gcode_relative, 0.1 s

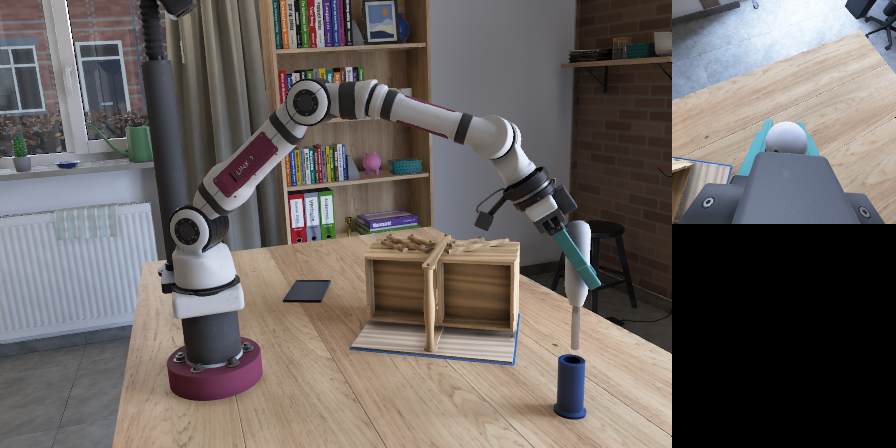R 539 -329 224, 47 -28 -84, -50 -86 0, 33. Camera -18 -1036 523, 24 94 -23, 96 -26 -6

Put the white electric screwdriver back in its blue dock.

G91 G1 X-0.8 Y-0.7 Z-14.5 A0.0 B0.0 C0.0 S0.7
